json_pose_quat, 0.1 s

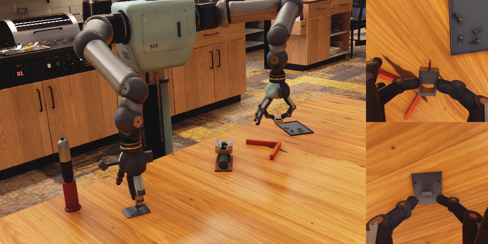R 661 -412 44, 0 0 -100, -99 14 0, 30, tips 0 -25 145, 23 102 129, 0 23 147, -23 102 129. L 481 272 83, 1 0 -100, 53 85 0, 23, tips 0 23 129, 23 -78 145, 0 -18 131, -23 -78 145. Base. Camera 1766 -872 660, -82 47 -32, 51 86 -6
{"right": {"position": [0.661, -0.412, 0.044], "rotation": [0.001, 0.657, -0.754, 0.001], "gripper": 0.030, "thumb": [0.000, -0.025, 0.145], "index": [0.023, 0.102, 0.129], "middle": [0.000, 0.023, 0.147], "ring": [-0.023, 0.102, 0.129]}, "left": {"position": [0.481, 0.272, 0.083], "rotation": [0.003, 0.273, 0.962, 0.000], "gripper": 0.023, "thumb": [0.000, 0.023, 0.129], "index": [0.023, -0.078, 0.145], "middle": [0.000, -0.018, 0.131], "ring": [-0.023, -0.078, 0.145]}, "base": [0.000, 0.000, 0.000]}

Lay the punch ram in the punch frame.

{"right": {"index": [0.023, 0.102, 0.130], "ring": [-0.023, 0.102, 0.130]}, "left": {"position": [0.484, 0.218, 0.089], "rotation": [0.004, 0.284, 0.959, -0.005], "gripper": 0.008, "thumb": [0.000, 0.016, 0.126], "index": [0.023, -0.079, 0.145], "middle": [0.000, -0.006, 0.125]}}
